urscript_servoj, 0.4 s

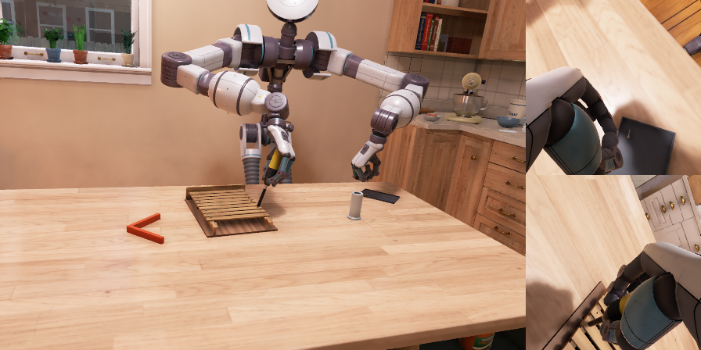R joints 97 48 -92 99 39 -68 37, 797 -272 134, 3 -43 -90, 95 28 -10, 21, tips 22 39 152, 33 79 154, 8 81 154. L joints 95 44 -92 95 86 -73 -41, 659 202 73, -6 47 -88, 5 88 47, 0, tips 24 -50 133, 28 -66 135, 9 -56 78. Torso joints 488. Base. Camera 2050 -702 539, -91 30 -29, 29 96 8
servoj([1.6965, 0.8429, -1.6003, 1.7260, 0.6836, -1.1865, 0.6511]) # right
rq_move(211) # right
set_thumb([0.022, 0.039, 0.152]) # right
set_index([0.033, 0.079, 0.154]) # right
set_middle([0.008, 0.081, 0.154]) # right
servoj([1.6576, 0.7676, -1.6061, 1.6532, 1.4977, -1.2789, -0.7131]) # left
rq_move(255) # left
set_thumb([0.024, -0.050, 0.133]) # left
set_index([0.028, -0.066, 0.135]) # left
set_middle([0.009, -0.056, 0.078]) # left
set_torso([0.488])
set_base([0.000, 0.000, 0.0000])

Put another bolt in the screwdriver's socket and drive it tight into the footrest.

servoj([1.7245, 0.8457, -1.5739, 1.7421, 0.7363, -1.2136, 0.6186]) # right
rq_move(242) # right
set_thumb([0.023, 0.062, 0.144]) # right
set_index([0.032, 0.072, 0.152]) # right
set_middle([0.009, 0.068, 0.148]) # right
servoj([1.7277, 0.6950, -1.6870, 1.7270, 1.2011, -1.3563, -0.4463]) # left
set_thumb([0.025, -0.053, 0.131]) # left
set_index([0.029, -0.063, 0.134]) # left
set_middle([0.009, -0.055, 0.079]) # left
set_base([0.000, 0.000, 0.0001])
